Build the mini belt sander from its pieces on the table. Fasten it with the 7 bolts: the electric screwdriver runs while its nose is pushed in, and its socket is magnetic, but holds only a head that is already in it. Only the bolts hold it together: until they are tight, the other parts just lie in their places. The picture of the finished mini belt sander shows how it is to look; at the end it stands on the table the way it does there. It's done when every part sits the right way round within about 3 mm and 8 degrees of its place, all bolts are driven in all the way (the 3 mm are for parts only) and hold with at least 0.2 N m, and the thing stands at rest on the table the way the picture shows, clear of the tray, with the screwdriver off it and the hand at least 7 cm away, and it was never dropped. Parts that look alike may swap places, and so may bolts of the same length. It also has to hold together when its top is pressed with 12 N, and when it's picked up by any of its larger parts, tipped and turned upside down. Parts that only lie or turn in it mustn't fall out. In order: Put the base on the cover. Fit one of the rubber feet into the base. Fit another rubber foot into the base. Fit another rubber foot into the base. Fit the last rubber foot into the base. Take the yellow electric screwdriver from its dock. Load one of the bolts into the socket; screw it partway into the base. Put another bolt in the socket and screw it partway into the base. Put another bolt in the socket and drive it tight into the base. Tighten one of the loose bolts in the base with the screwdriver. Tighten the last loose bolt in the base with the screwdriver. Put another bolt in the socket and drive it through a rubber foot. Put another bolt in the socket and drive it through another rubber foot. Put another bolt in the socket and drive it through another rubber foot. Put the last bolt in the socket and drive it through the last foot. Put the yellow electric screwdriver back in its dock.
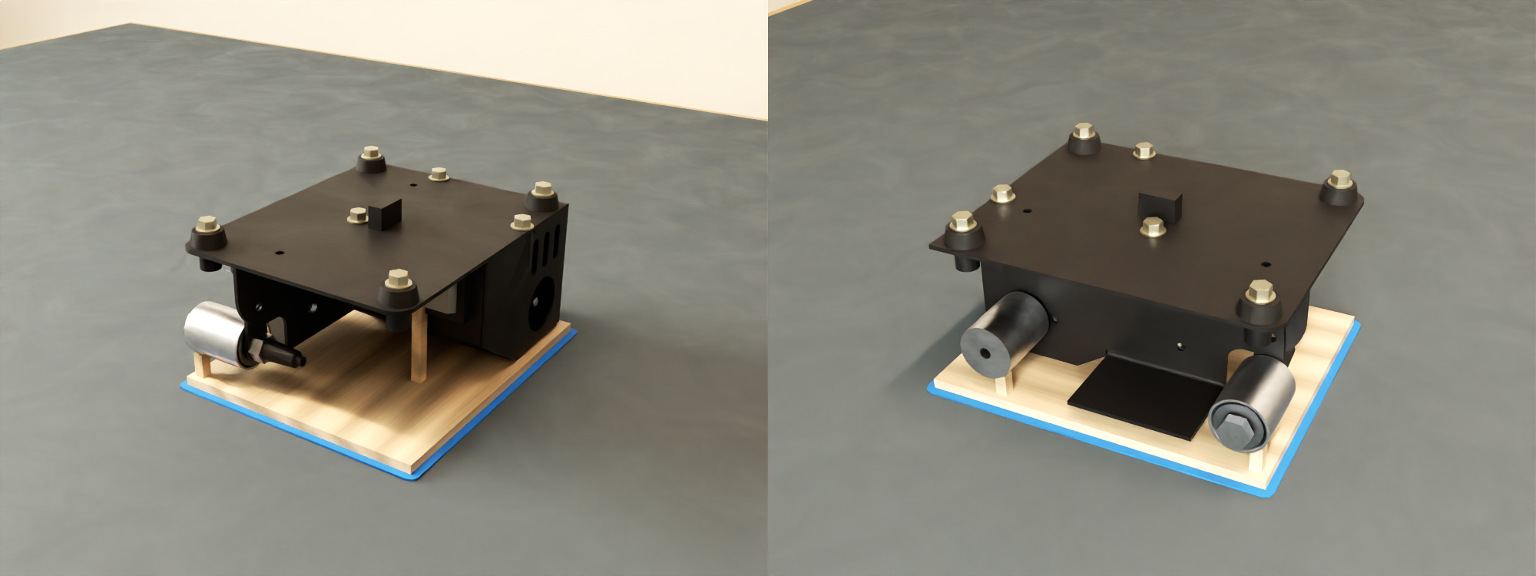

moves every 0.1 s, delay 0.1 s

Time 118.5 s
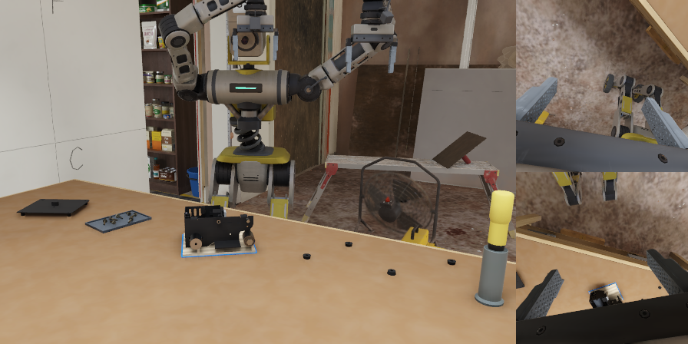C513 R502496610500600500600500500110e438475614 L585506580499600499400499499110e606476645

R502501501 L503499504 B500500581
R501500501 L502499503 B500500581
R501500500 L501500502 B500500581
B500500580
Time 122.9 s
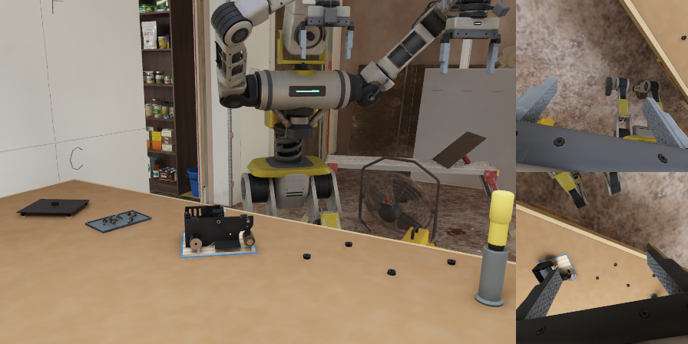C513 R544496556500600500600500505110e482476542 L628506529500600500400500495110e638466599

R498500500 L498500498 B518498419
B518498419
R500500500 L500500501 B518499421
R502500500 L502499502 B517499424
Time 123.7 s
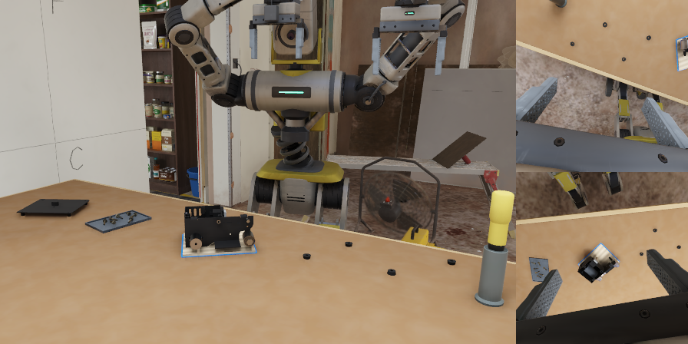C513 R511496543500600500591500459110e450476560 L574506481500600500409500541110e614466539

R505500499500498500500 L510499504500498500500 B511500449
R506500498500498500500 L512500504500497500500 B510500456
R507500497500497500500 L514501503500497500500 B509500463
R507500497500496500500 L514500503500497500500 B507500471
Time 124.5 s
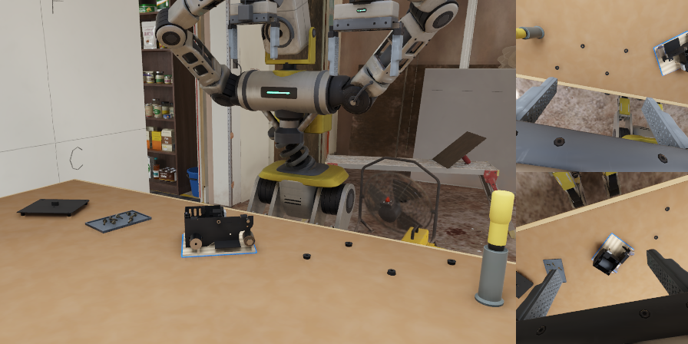C513 R498496540500600501584500446110e442475570 L552506470500600500415500553110e602468519

R506500497 L512500503500497500500
R503500499500499500500 L506500501
L502500500
R500500500
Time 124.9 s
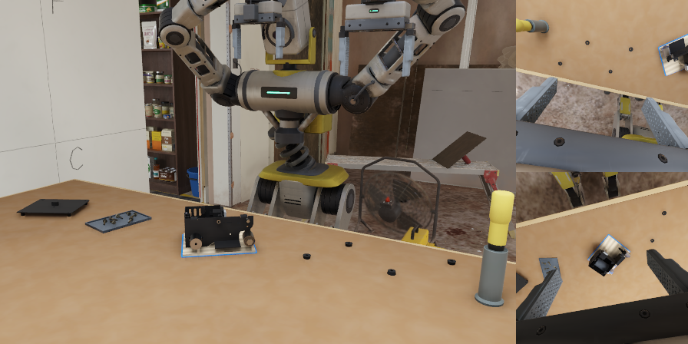C513 R501496539500600501586500450110e444475568 L557506471500600500413500550110e606469521

hold
hold
L500500500
L501500500
L500500500
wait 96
L502500500
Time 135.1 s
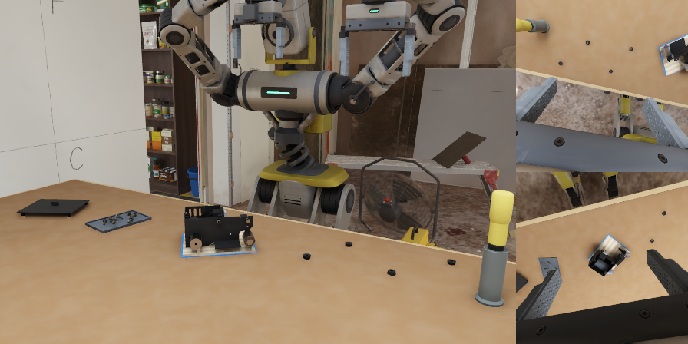C513 R501496539500600501586500450110e444475568 L558506471500600500413500550110e606469521

L506499499499499500500
L512498499498498499500
L517497499498497499500e508499508
L521497499497497499500
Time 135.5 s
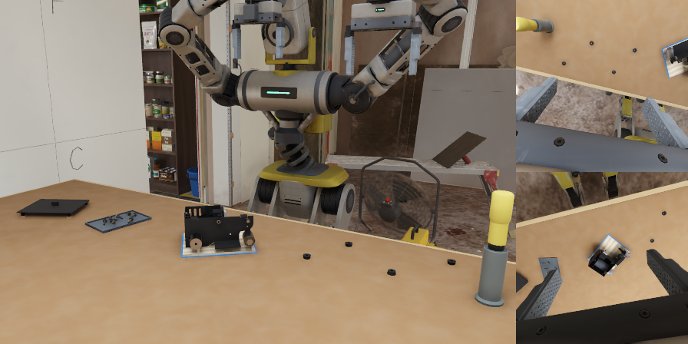C513 R501496539500600501586500450110e444475568 L561505471501600498412502548110e608470521

L526497499496496498500e513501512
L531497499496495498500
L533498501497495498500e517503515
L536500502497495498500e518504517
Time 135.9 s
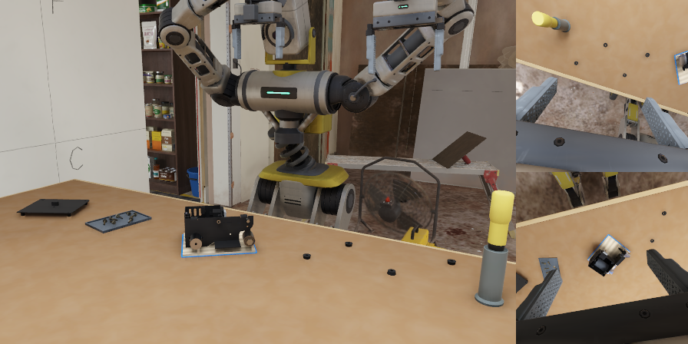C513 R501496539500600501586500450110e444476568 L573504470503600493410506542110e614471527

L539502503496494498500e520507518
L540504504497494499500
L539507505498495499500e521513517
L538511506498495499500
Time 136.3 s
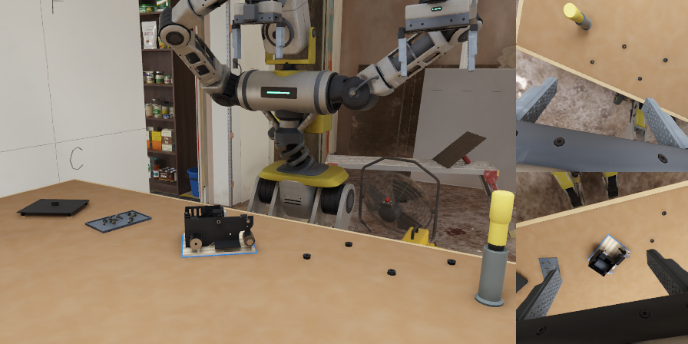C513 R501496539500600501586500450110e444475568 L590505472506599489406509534110e623475534

L536513507498496499500e520517516
L534516506499497499500
L530519506499498500500
L525522506
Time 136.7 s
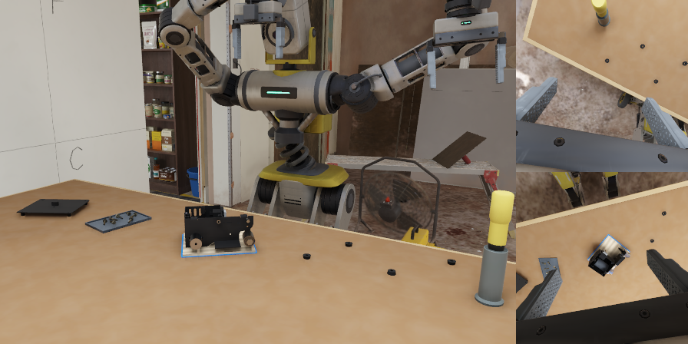C513 R501496539500600501586500450110e444475568 L606512475507599486405511529110e632483541

L520523505
L515523503e511523504
L511523502500502500500e510527500
L507523500500504500500e508526499
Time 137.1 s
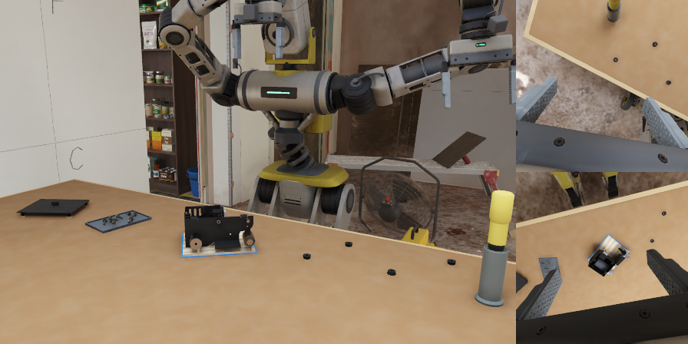C513 R501496539500600501586500450110e444475568 L614522476506599486405510529110e639493544

L502521499500505499500e506523497
L498519498499505499500e504522495
L495517497499505499500e503521494
L494515496499506498500e501519492
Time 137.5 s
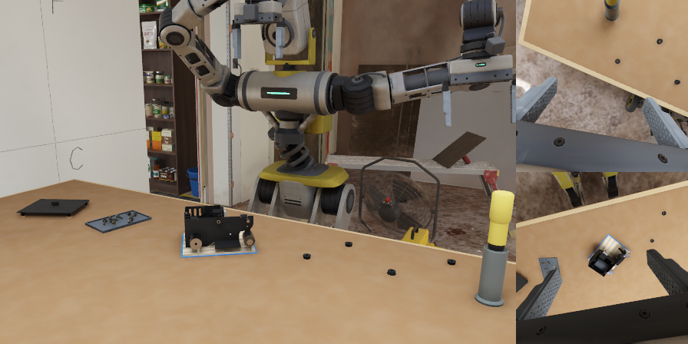C513 R501497539500600501586500450110e445476568 L614531476506599484407511536110e642504543

L492512495499506498500e500515492
L491510495498505498500e500514492
L492508495498505498500e499512493
L492506496498505498500
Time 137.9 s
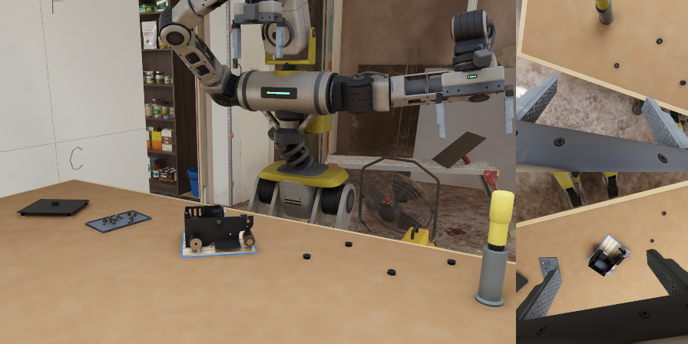C513 R501496539500600501586500450110e445475568 L611536474507598481411515543110e642512540

L492504496499504499500e499508493
L493502496498504499500
L495502497498503499500e499505496
L497502499500502499500
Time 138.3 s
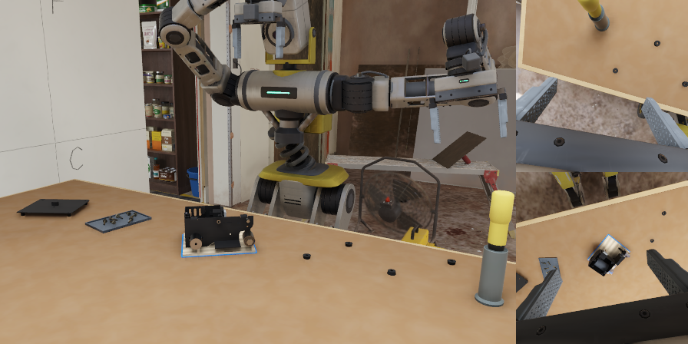C513 R501496539500600501586500450110e444475569 L608538472508597478414518548110e642514537

L498501499
hold
L500500500
hold
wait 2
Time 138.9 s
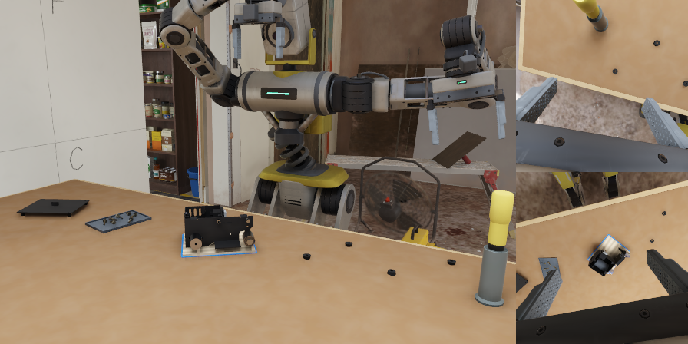C513 R501496539500600501586500450110e445476569 L607538472508597478415518550110e641516536

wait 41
R497502500500500500460 L500503500500502499460
R488507502500501500460e486499507 L499514500500506496460
R477514504500503500460e475498517 L499526500501511492460e502499506
R466519507500505500460e468497528 L499536501502520487460
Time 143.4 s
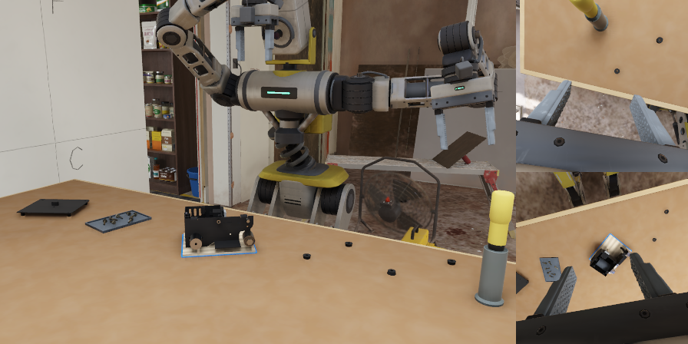C513 R497499540500600500586500449055e442476570 L607543472511597478419522555069e641515537

R460522508500506500476e466497537 L500543500504527482460
R457524508500506500500e467500539 L501544500507530478500
R455526508500507500500 L501543500509532477500
R455527508500508500500e468518527 L501542501511532477500
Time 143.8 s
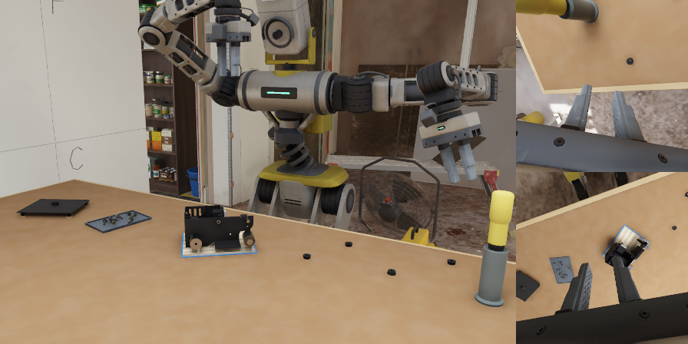C513 R480509543500600500581500441028e428475584 L607561472530593477457534583027e641515537

R455527508500509500500 L501542502513532477500
R456526508500510501500 L500543502516531477500
R456526508501510501500 L500544501516528478500
R455526507501510500500e480522529 L500544501515523481500
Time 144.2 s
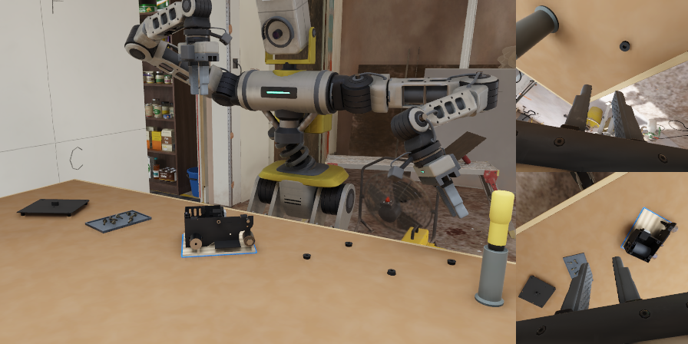C513 R460521547500600500571500430028e414484596 L608580472550584477512520597027e637517528

R454525508500510500500 L500541502513517486500
R454525508500511501500 L500532501507510492500
R454526508500511501500 L500523500503504497500
R455526508500511500500 L500516500501501499500
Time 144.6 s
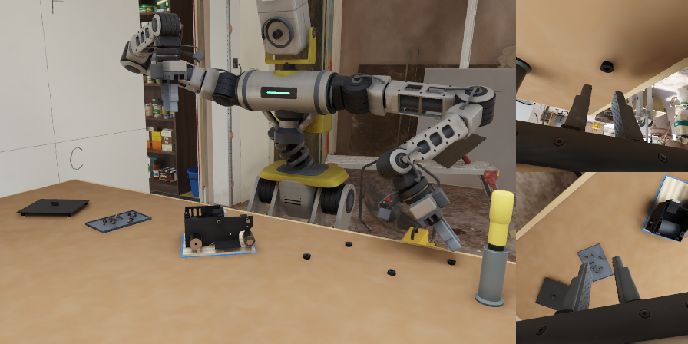C513 R440532550500600501559500419028e406495609 L608596472560577477535501594027e632525520

R456526508500511500500 L500510500
R455526508500511501500e496516525 L500504500
R455526508500512501500 L500501500
R455526508500512501500
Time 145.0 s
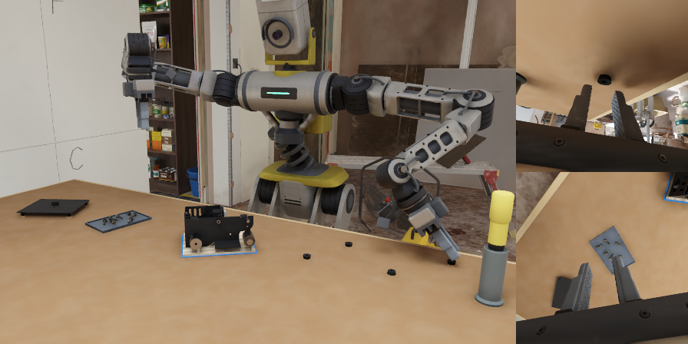C513 R420544554500600501545500411028e403504621 L608600473560577478535500594027e631527518

R455527508500511501500
R455526508499511500500
R455525508499511500500
R455526508500510501500
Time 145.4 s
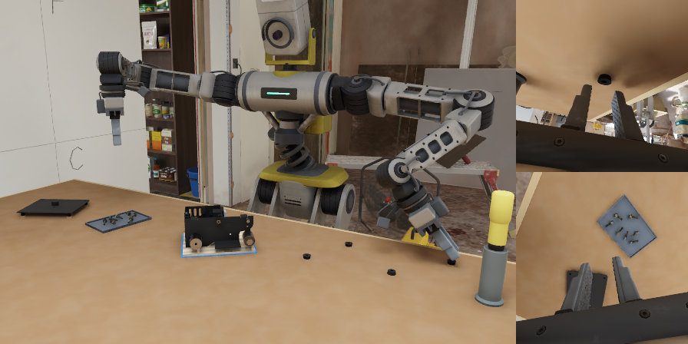C513 R400556558501600500528500404028e402510629 L608600473560577477535500594027e631527518

R456526508500510501500
R456526508500510501500
R456526508500510501500
R455526507500509500500
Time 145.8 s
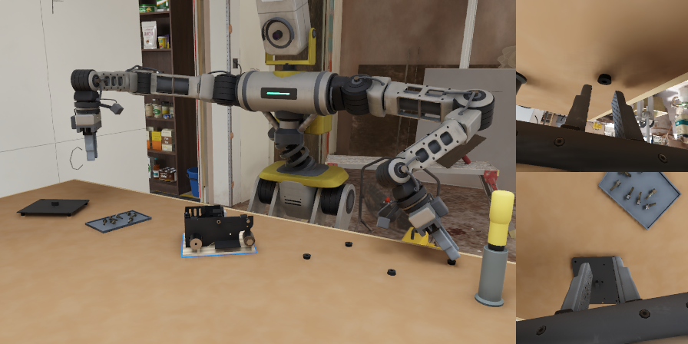C513 R380567562500600500513500401028e402514630 L608600473560577477535500594027e631527518

R455526506499508500500
R456527506499508501500
R458528506500507501500e498505480
R463530506500506501500
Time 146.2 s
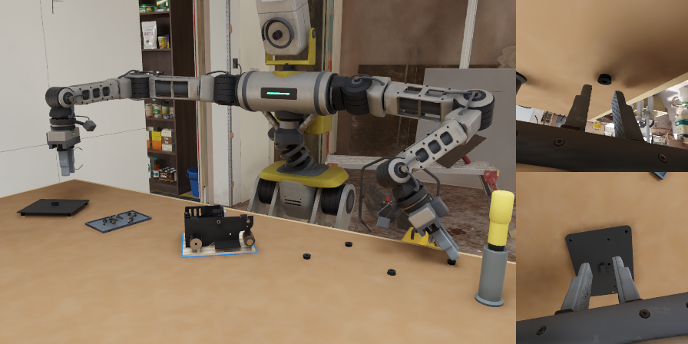C513 R361579565500600500500500400028e402518626 L608600472560577477535500594027e631527518

R470532504499505501500
R482530501
R492524498500501500500
R498517498
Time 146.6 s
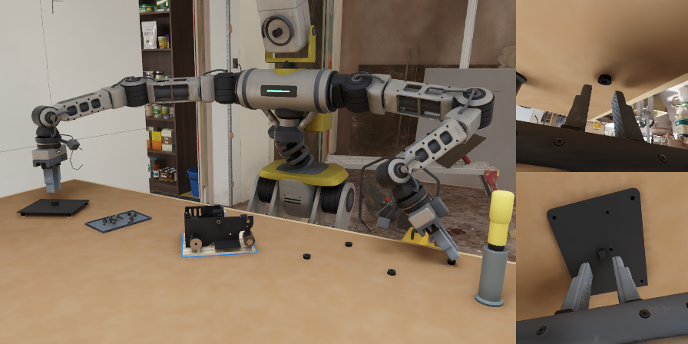C513 R350592567500600500495500400028e401522616 L608600472560577477535500594027e630526518

R500511499
R501505499
hold
R500500500
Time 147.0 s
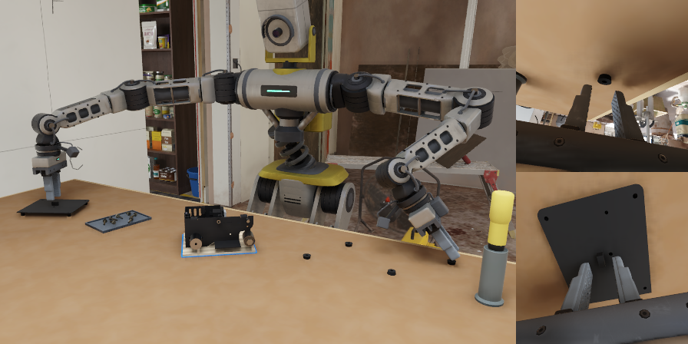C513 R350597567500600500494500400028e402525614 L608600472560577477535500594027e630526518

hold
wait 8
R500501500
R500507500
R500513501
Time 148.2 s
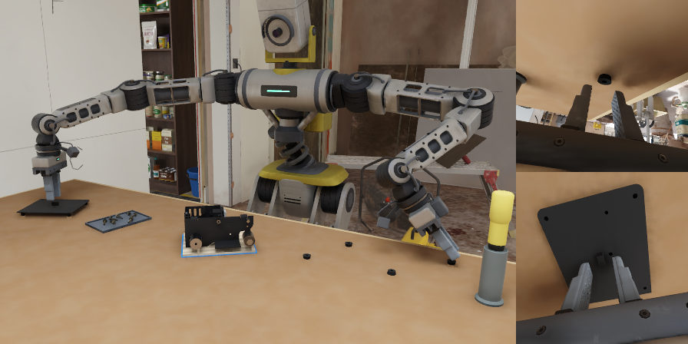C513 R350597567500600500494500400028e402525614 L608600472560577477535500594027e630526518

R500513501
R500508501
R500504501
R500502500
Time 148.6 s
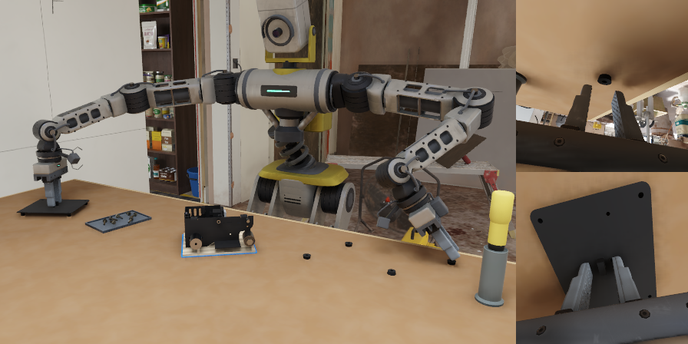C513 R350602567500600500494500400028e402527613 L608600472560577477535500594027e630526518

hold
hold
R500500500500500500472
hold
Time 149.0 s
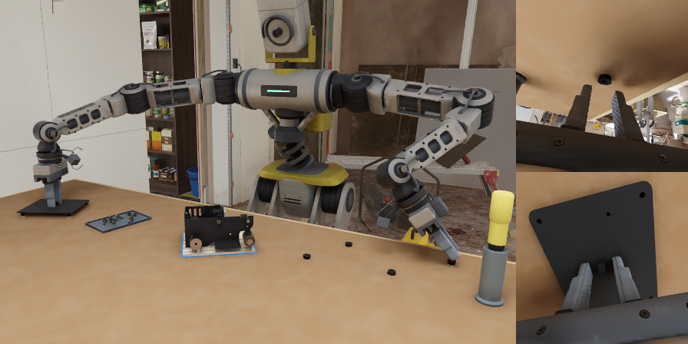C513 R350602567500600500494500400028e402527613 L608600472560577477535500594027e630526518

hold
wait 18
R500497500
R500490500
R501480499
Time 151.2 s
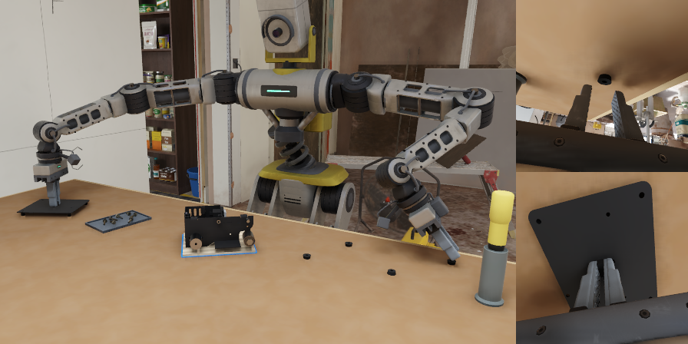C513 R350602567500600500494500400007e402527613 L608600472560577478535500594027e630526518

R504467498
R510461495499499500500
R522463488
R535470482500498500500
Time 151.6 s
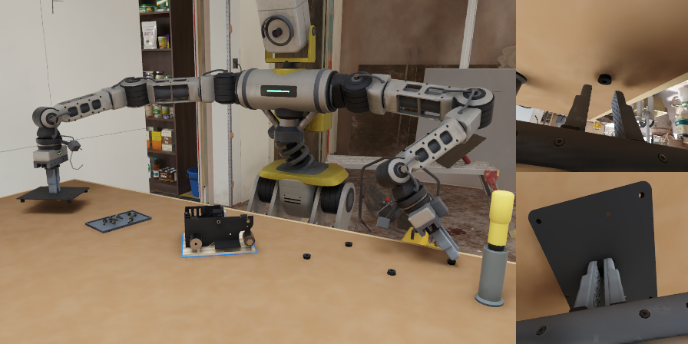C513 R352590566500600500495500400007e401522617 L608600472560577477535500594027e630526518

R542480478
R545488477500498499500
R547494477500498499500
R547495477500498499500
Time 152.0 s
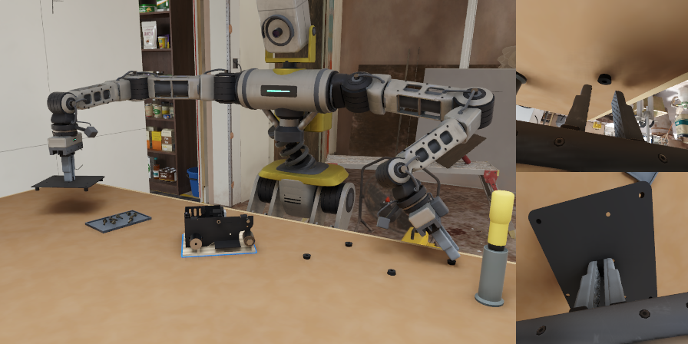C513 R369581558500600500497500400007e401518622 L608600472560577478535500594027e630526518

R547495477500498499500e500495491
R548495476500498500500
R548496476499497500500
R547496477
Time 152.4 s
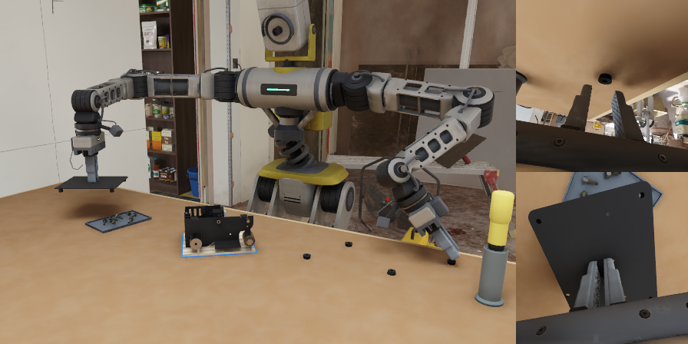C513 R389579547500600500500500400007e401516618 L608600472560577477535500594027e630525518

R546495477500498499500e502496477
R546496476500497500500 Le501502501
R546496476500497500500e505496471
R546495476500497500500
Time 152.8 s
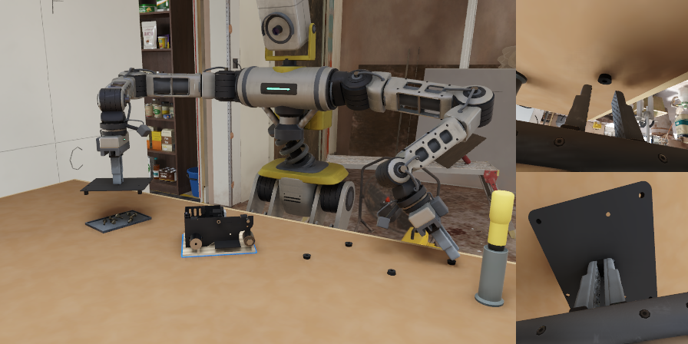C513 R410577537500600500504500400007e402516608 L608600472560577477535500594027e630525518

R547494476
R548497477500498499500
R547496476500497499500e514496464
R547496476500497500500 Le501503501
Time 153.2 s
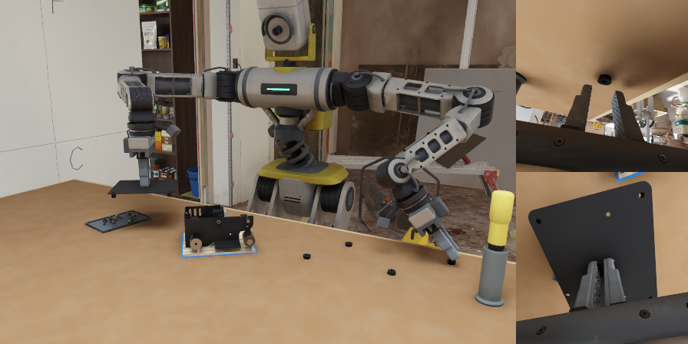C513 R431576526500600500508500400007e406515594 L608600472560577478535500594027e630525518

R547496476e520496463
R546496476500498500500
R546495476
R547497477499498499500
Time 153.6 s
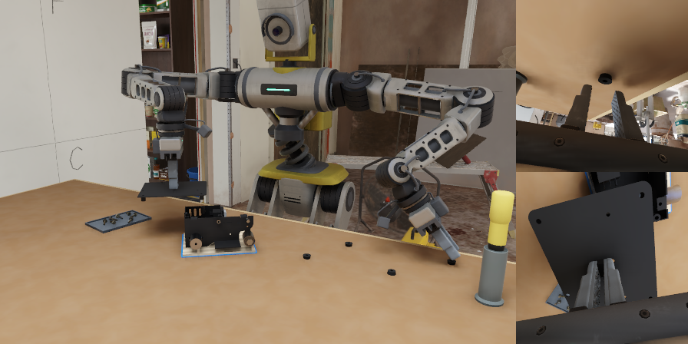C513 R451574515500600500511500401007e415513577 L608600472560577477535500594027e630525518

R547499477499498499500
R543504479
R534511483500499500500
R522515489
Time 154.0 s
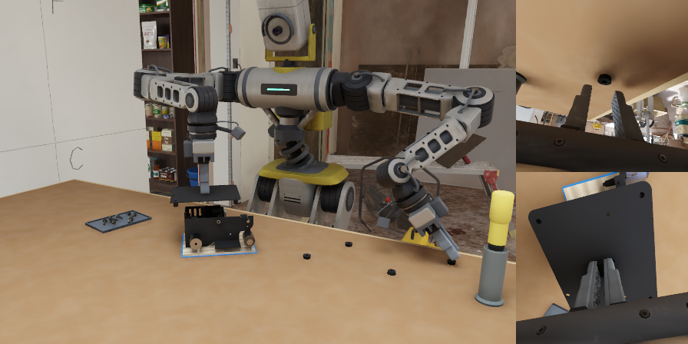C513 R471575505501600500513500401007e428514563 L608600472560577478535500594027e630525518

R510516495
R502512499
R500505500
hold
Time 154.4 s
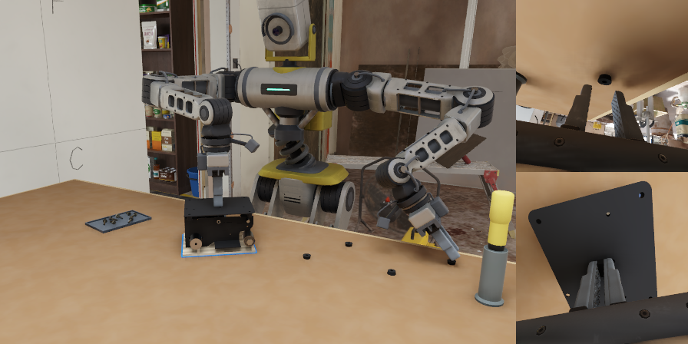C513 R477582502501600500514500401007e433518558 L608600472560577477535500594027e630525518

hold
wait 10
R500501500
R500504500500500501500
R500505500
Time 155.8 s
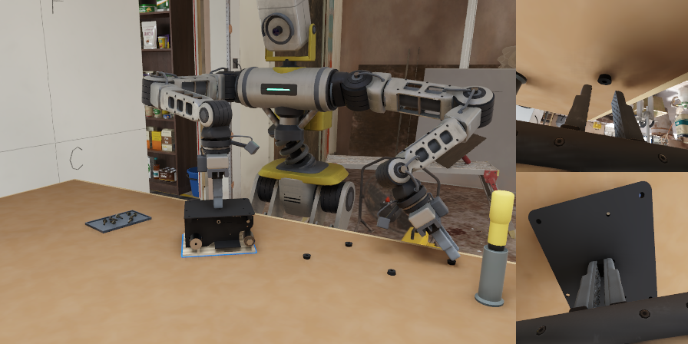C513 R477583502500600500514500401007e433518558 L608600472560577478535500594027e630525518

R500505500
R500504500
R500502500
R500501500
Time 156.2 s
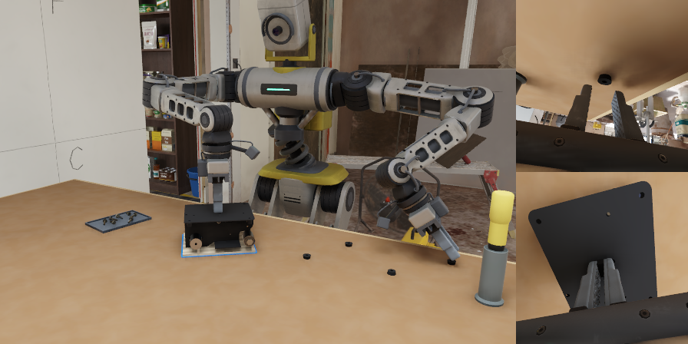C513 R477585502500600500514500401007e433519558 L608600472560577478535500594027e630525518

R500501500
hold
R500500500
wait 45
L500503500
L501507500
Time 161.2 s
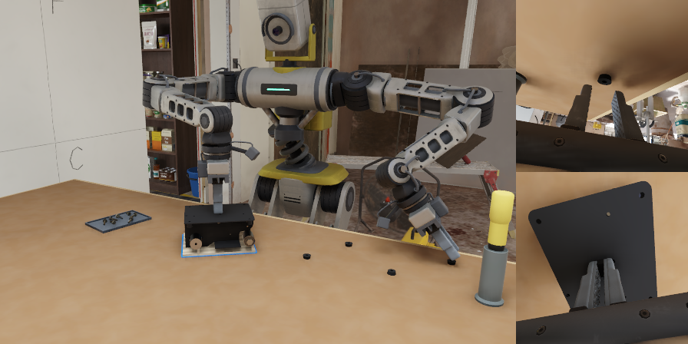C513 R477586502500600500514500401007e433520558 L608600472560577477535500594027e630525518

L501509500499499499500
L500507500
L499504500500500500500
L500502500
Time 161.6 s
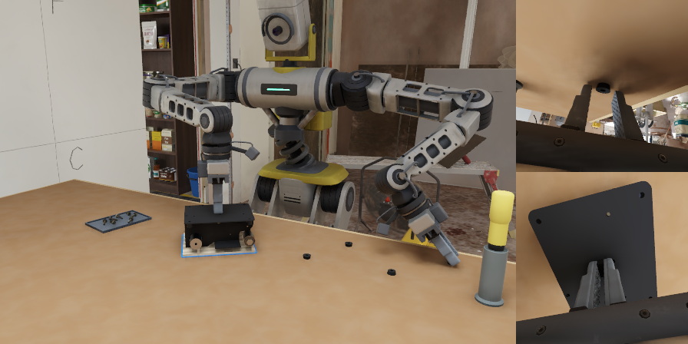C513 R477586502500600500514500401007e433520558 L608603472561576477534501594027e629526517

hold
hold
L500500500500500500485
hold
hold
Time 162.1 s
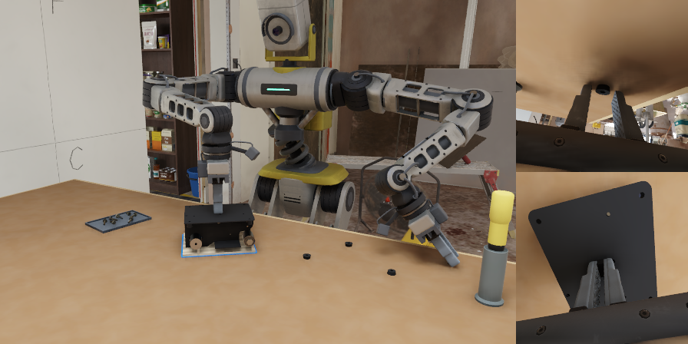C513 R477586502500600500514500401007e433520558 L608604472561576477535500594025e629527517

hold
hold
L500500500500500500495
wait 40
R500501500500500500521
hold
hold
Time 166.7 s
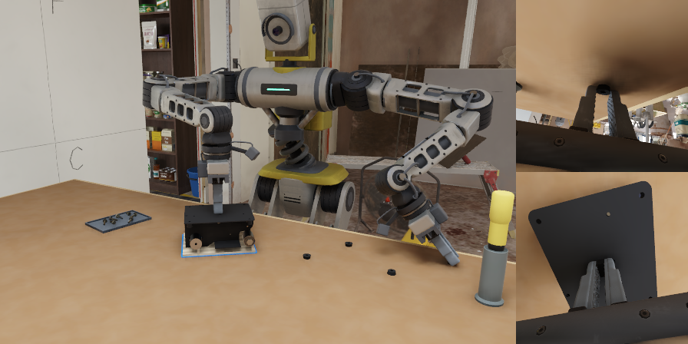C513 R477586502500600500514500401022e433520558 L608604472561576478535500594016e629527517

hold
R500495500 L500497500
R500485500 L500489500
R502473501499501496500 L496480500497501501500
